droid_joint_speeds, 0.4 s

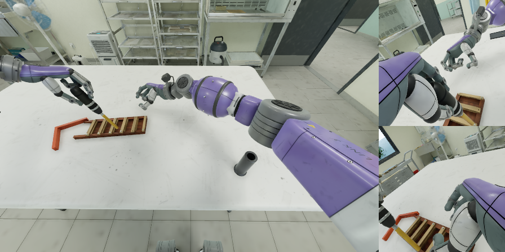R joints 101 6 -81 57 122 -30 13, 590 213 900, -39 78 -49, 89 45 1, 29, tips 16 16 107, 16 77 108, 6 44 74, -10 40 66. L joints 69 53 -1 81 93 -92 -32, 532 354 969, -1 -33 -95, -73 65 -22, 22, tips 15 -25 125, 24 -62 125, 6 -61 126, -10 -43 56. Torso joints 360. Base. Head 0 50. Camera 183 0 1235, 64 0 -77, 0 -100 0

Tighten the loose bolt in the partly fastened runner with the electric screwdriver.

[0.01, 0.06, -0.01, 0.08, -0.02, -0.01, 0.02, 0.70, 0.000, 0.000, 0.000, 0.000, 0.000, 0.000, 0.000, 0.000, 0.000, 0.000, 0.000, 0.000, -0.20, -0.02, 0.17, -0.08, 0.09, 0.12, 0.03, 0.93, 0.000, 0.000, 0.000, 0.000, 0.000, 0.000, 0.000, 0.000, 0.000, 0.000, 0.000, 0.000, 0.000, 0.000, 0.000, 0.000, 0.00, 0.00]
